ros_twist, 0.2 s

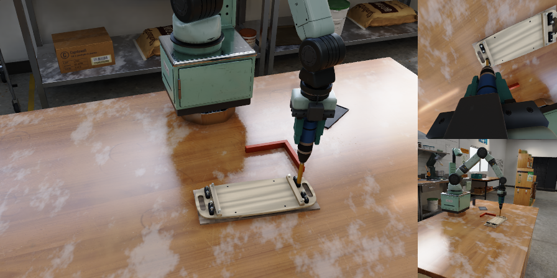R 454 115 934, 0 -1 -100, -34 -94 0, 36. Camera 1178 -361 1541, -77 24 -59, 30 95 0

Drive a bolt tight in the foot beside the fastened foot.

twist: {linear: {x: 0.000, y: 0.000, z: 0.000}, angular: {x: 0.00, y: 0.00, z: 0.00}}
gripper: {position: 0.027}
